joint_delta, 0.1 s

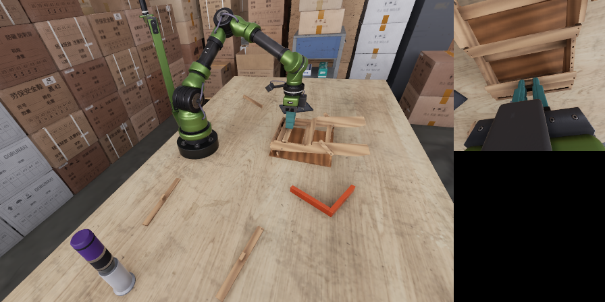R joints -32 48 -78 115 31 77 -44, 333 -164 88, 0 0 -100, -74 -67 0, 17. Camera -134 -724 504, 27 76 -60, 91 -40 -10

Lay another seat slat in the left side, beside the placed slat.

R501503503500499498498483
